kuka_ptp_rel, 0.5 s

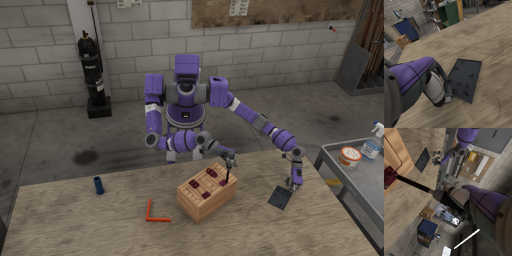R joints 89 0 -62 91 32 -47 -56, 573 240 307, 90 28 -33, -32 95 -7, 0, tips 65 96 78, 21 30 72, 6 27 61, -11 25 58. L joints 42 58 6 47 86 -59 -34, 462 606 35, 5 -26 -96, -98 -18 0, 7, tips 17 -31 106, 18 -62 107, 7 -43 74, -10 -40 66. Torso joints 416. Base. Camera 1537 -10 1386, -76 3 -64, 1 100 3

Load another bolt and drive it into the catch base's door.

R: PTP_REL {A1 -0.10, A2 0.12, A3 -0.08, A4 -0.46, A5 0.20, A6 0.55, A7 -0.34}
L: PTP_REL {A1 0.06, A2 -0.01, A3 -0.03, A4 -0.06, A5 -0.01, A6 -0.01, A7 -0.03}
L: GRIP(6.2)
